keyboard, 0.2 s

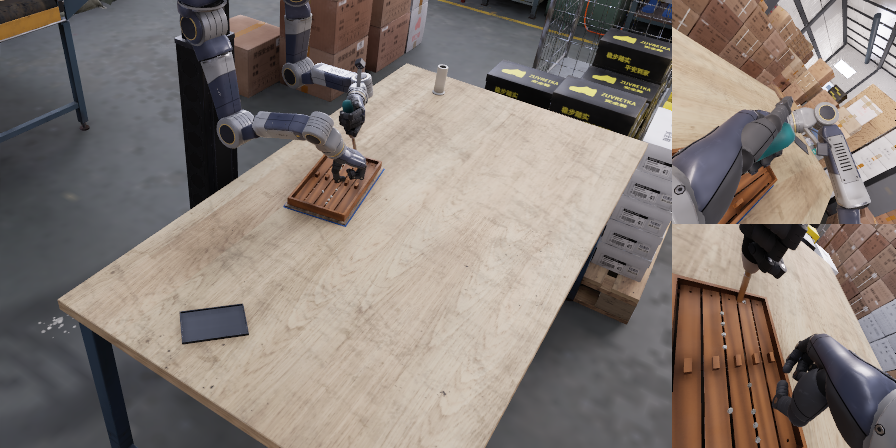R 106 1050 1518, 0 100 0, 88 0 47, 4, tips 18 33 106, 18 61 108, 6 44 75, -10 40 66, -21 39 60. L 59 911 1632, -77 6 -64, -64 1 77, 0, tips 65 -96 78, 21 -45 88, 5 -38 81, -11 -35 74, -30 -54 79. Base. Camera 1115, 4 62 78, 100 -7 0

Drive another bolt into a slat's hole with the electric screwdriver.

L> d1 r13 w4 k3 j6 little 1 1 -1
